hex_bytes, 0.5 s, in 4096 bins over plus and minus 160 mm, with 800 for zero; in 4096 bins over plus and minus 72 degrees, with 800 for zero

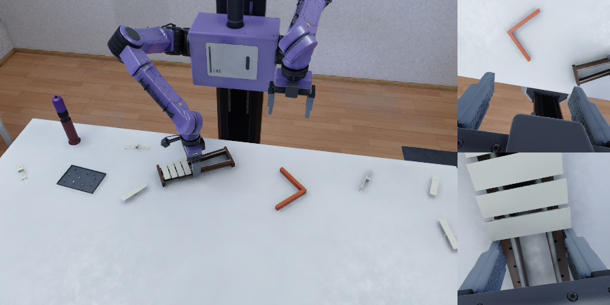R -139 1017 924, 0 100 0, -35 0 94, 68. L 165 680 826, 0 100 0, -99 0 17, 94. Base. Camera 1040, -1 72 70, 100 1 0

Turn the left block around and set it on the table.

80B7FF8188008008000B7800800800800800800000800800800
